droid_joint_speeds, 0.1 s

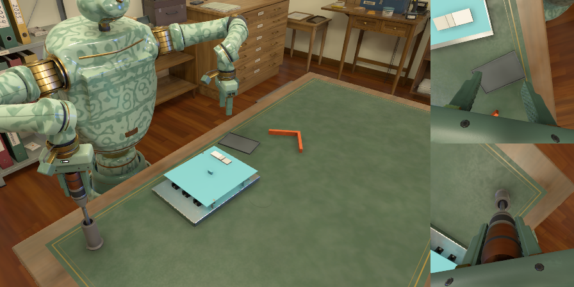R joints 122 71 -104 112 -119 113 43, 457 -367 210, 0 -1 -100, -64 -77 0, 38. L joints 115 59 -101 124 -117 105 -89, 428 249 181, 0 0 -100, -87 50 0, 60. Torso joints 248. Base. Camera 1128 -602 775, -55 62 -57, 75 66 -1

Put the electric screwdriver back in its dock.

[-0.34, 0.02, -0.02, 0.07, -0.04, -0.39, 0.25, 0.75, 0.00, 0.00, 0.00, 0.00, 0.00, 0.00, 0.00, 0.46, 0.000, 0.000, 0.000, 0.00]
